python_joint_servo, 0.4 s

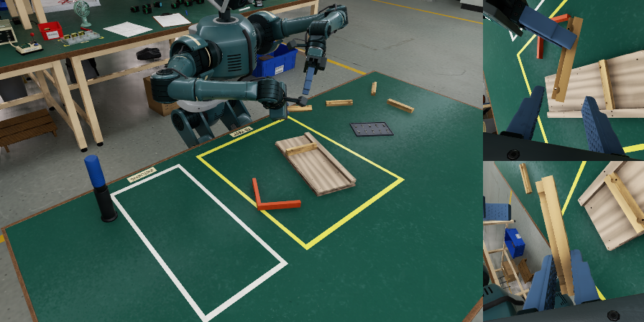R joints 104 55 -101 91 -33 76 -5, 451 -162 953, -21 74 -64, 47 -50 -73, 18. L joints 107 25 -89 99 -80 52 -71, 473 -77 1001, 26 -64 -73, -43 60 -68, 44. Torso joints 257. Base. Camera 1057 -1053 1535, -54 59 -60, 75 67 -1
right.servo_j([1.823, 0.965, -1.756, 1.588, -0.579, 1.326, -0.088])
right.gripper.move(0.018)
left.servo_j([1.874, 0.431, -1.559, 1.736, -1.388, 0.911, -1.234])
left.gripper.move(0.044)
torso.move(0.257)
base.move(0.000, 0.000, 0.000)

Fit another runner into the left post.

right.servo_j([1.823, 0.968, -1.756, 1.593, -0.582, 1.322, -0.088])
right.gripper.move(0.000)
left.servo_j([1.871, 0.428, -1.557, 1.740, -1.399, 0.898, -1.227])
